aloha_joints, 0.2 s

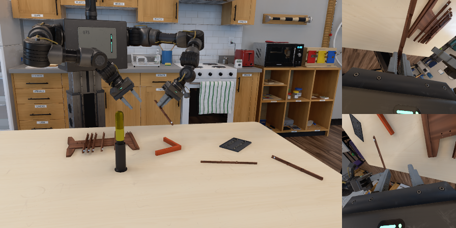R joints 81 22 -96 114 -46 -20 18, 470 38 175, 17 61 -77, -41 -67 -62, 46. L joints 90 40 -112 94 -50 36 -34, 469 187 148, -34 -56 -76, 5 -82 58, 10. Torso joints 755. Base. Camera 1668 -612 503, -78 56 -27, 58 81 2
[1.570, 0.697, -1.961, 1.647, -0.867, 0.623, -0.589, 0.09, 1.412, 0.378, -1.669, 1.981, -0.795, -0.349, 0.321, 0.42, 0.755, 0.000, 0.000, 0.000]

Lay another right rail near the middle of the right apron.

[1.492, 0.668, -1.920, 1.686, -0.765, 0.619, -0.694, 0.00, 1.389, 0.357, -1.675, 1.953, -0.781, -0.361, 0.298, 0.42, 0.755, 0.000, 0.000, 0.000]
